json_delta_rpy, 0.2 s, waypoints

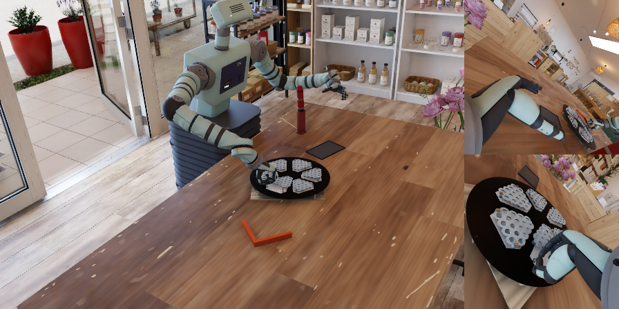R 535 -370 39, -3 -3 -100, 63 78 -4, 0, tips 14 32 91, 16 46 91, 6 38 55. L 476 295 155, 0 -100 -3, -100 0 10, 81, tips 13 10 103, 18 -88 105, 4 -90 106. Base. Camera 1387 -1623 1007, -55 68 -48, 80 60 -7

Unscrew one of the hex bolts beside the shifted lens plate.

{"right": {"position": {"x": 0.1, "y": 0.6, "z": -0.6}, "rotation": {"roll": -0.1, "pitch": 0.1, "yaw": 23.5}, "grip": 0.02, "thumb": {"thumb_x": 0.8, "thumb_y": 3.3, "thumb_z": -2.4}, "index": {"index_x": 0.9, "index_y": -3.0, "index_z": -1.6}, "middle": {"middle_x": 0.0, "middle_y": -0.4, "middle_z": 0.2}}, "left": {"position": {"x": -0.1, "y": 0.1, "z": 0.1}, "rotation": {"roll": 0.3, "pitch": 0.3, "yaw": 0.3}, "grip": 0.99, "thumb": {"thumb_x": 0.2, "thumb_y": -0.6, "thumb_z": 0.0}, "index": {"index_x": 0.0, "index_y": -0.9, "index_z": -0.3}, "middle": {"middle_x": 0.1, "middle_y": -0.2, "middle_z": 0.0}}, "base": {"forward": 0.9, "left": 0.5, "turn_left": 0.0}}
